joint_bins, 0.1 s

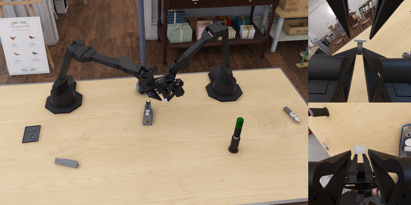R joints 60 27 67 19 56 -108, 307 70 187, 2 58 -81, -30 -77 -56, 33. L joints 82 11 123 -96 66 -82, 298 93 159, 95 -23 -21, -31 -77 -56, 9. Camera 1480 -94 1152, -76 8 -64, 10 99 0

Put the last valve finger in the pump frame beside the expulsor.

128 129 128 128 127 128 129 128 128 128 128 128 128 15
